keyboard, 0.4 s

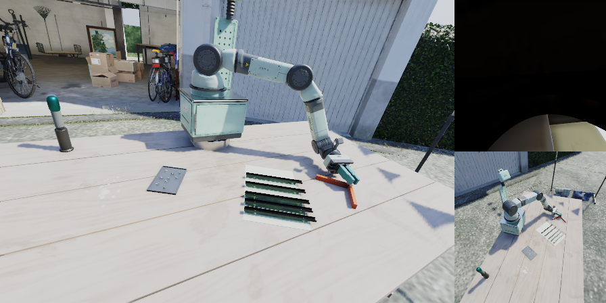R 517 402 627, 18 17 -97, 98 0 18, 11. Camera 451, 5 47 88, 99 -11 0

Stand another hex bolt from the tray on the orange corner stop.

> a29 r32 s6 i9 e16 l5 z3
